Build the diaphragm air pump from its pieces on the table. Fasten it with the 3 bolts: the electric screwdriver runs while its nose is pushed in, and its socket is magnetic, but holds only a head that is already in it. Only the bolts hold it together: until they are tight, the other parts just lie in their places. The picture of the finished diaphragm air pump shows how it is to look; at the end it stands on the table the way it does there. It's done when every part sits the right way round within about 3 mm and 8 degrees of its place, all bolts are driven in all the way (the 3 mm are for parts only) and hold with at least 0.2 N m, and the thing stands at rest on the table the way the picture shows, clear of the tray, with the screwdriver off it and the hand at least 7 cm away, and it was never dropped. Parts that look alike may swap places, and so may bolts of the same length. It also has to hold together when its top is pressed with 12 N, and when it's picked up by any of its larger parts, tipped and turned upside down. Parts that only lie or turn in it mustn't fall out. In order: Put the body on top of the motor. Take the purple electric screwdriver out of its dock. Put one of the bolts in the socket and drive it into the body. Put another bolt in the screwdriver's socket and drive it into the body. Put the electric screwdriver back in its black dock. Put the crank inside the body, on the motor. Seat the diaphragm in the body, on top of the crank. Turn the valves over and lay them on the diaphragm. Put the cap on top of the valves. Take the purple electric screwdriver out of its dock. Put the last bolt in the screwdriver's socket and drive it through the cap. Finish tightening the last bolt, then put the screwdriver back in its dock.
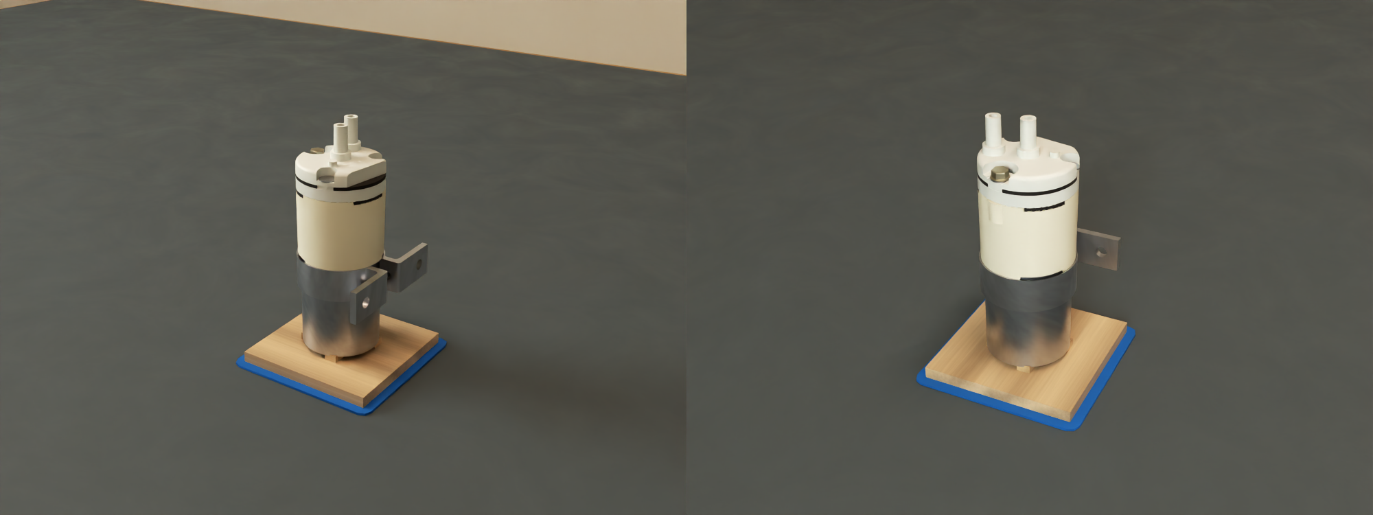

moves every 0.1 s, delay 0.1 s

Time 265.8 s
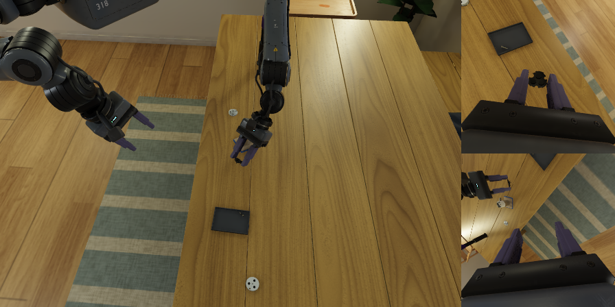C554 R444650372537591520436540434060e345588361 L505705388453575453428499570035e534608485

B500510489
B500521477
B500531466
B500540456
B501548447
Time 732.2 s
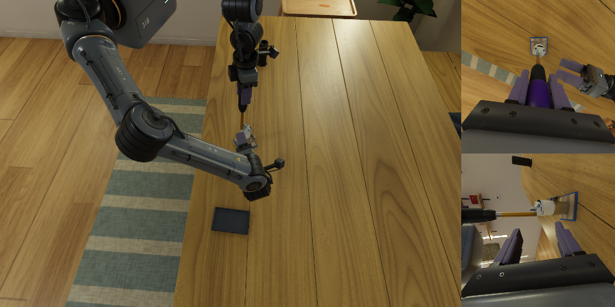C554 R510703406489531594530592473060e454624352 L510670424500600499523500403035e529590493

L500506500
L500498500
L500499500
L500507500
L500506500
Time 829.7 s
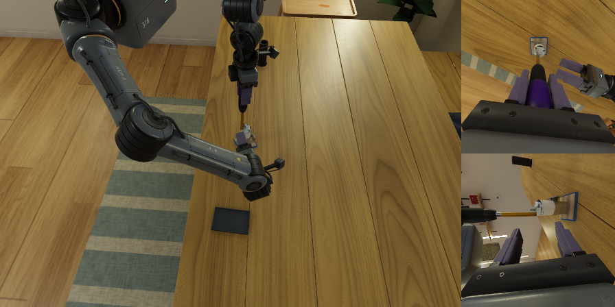C554 R510703406489531594530592473060e454624352 L510671424500600499523500403035e529592493

L500507500
L500500500
hold
L500505500
L500507500
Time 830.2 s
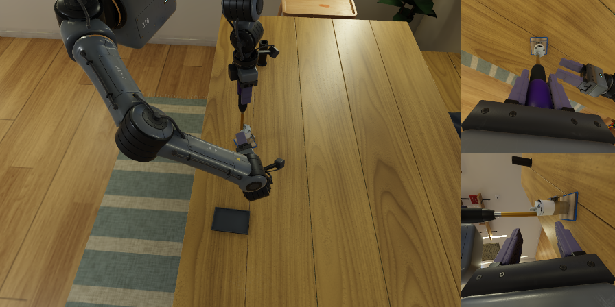C554 R510703406489531594530592473060e454624352 L510670424500600499522499403035e529592493

L500500500
L500498500
L500505500
L500507500
L500500500
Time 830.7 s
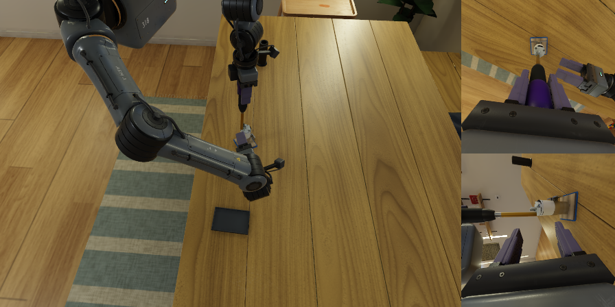C554 R510703406489531594530592473060e454624352 L510671424500600499522499402035e529592493

hold
L500505500
L500507500
L500500500
L500498500
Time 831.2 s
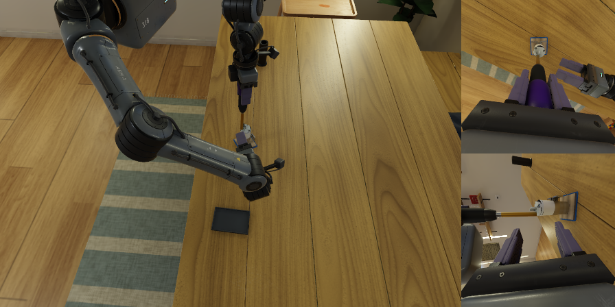C554 R510703406489531594530592473060e454624352 L510671424500600499523500403035e529592493

L500505500
L500507500
L500500500
hold
L500505500
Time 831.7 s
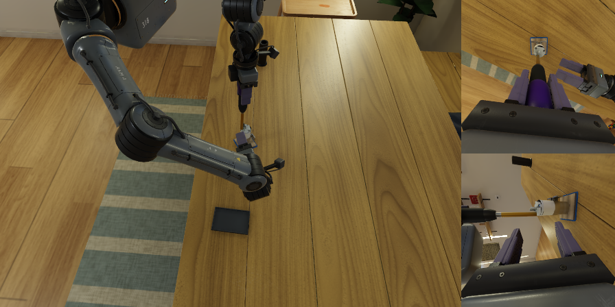C554 R510703406489531594530592473060e454624352 L510670424500600499523500403035e529592493

L500507500
L500500500
L500498500
L500505500
L500507500
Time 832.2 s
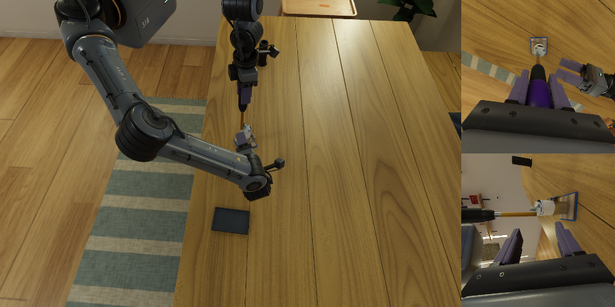C554 R510703406489531594530592473060e454624352 L510670424500600499522500403035e529592493

L500500500
hold
L500505500
L500507500
L500500500
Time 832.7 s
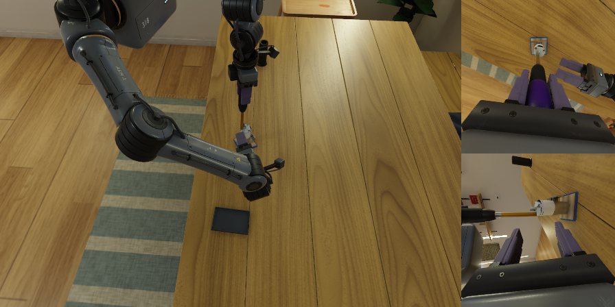C554 R510703406489531594530592473060e454624352 L510671424500600499522499403035e529592493

L500498500
L500505500
L500507500
L500500500
hold
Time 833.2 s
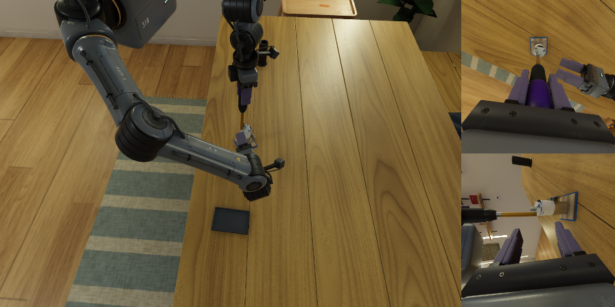C554 R510703406489531594530592473060e454624352 L510671424500600499523500403035e529592493

L500505500
L500507500
L500500500
hold
L500505500
